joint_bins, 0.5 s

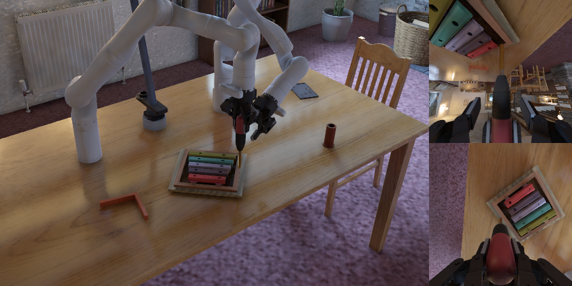R joints 50 43 30 56 -20 85 -106, 531 31 253, 1 0 -100, -98 -18 -1, 35. L joints 24 39 34 113 -89 79 -36, 523 65 209, 16 -85 -50, 98 18 0, 65. Camera 1621 -916 1126, -66 51 -55, 60 80 2

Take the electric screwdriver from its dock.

122 116 118 125 130 133 162 0 123 98 164 117 200 127 68 118
